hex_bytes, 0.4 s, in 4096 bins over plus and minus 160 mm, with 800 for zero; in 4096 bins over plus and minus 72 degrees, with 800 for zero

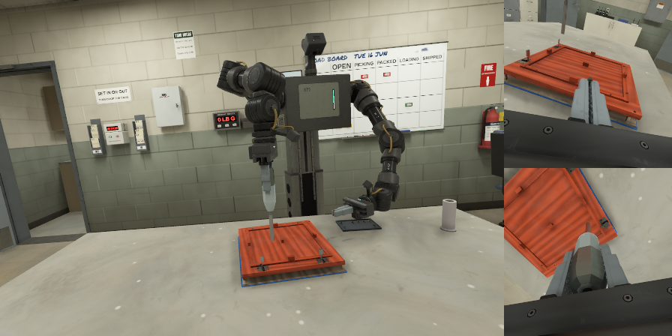R 32 160 651, 0 100 -1, -27 0 -96, 34. L 280 330 824, -95 7 -30, -30 0 95, 2. Base. Camera 428, -1 16 99, 100 9 0

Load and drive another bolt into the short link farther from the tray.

AAB4C7757800800800C7F800800800800800800F7F800800800
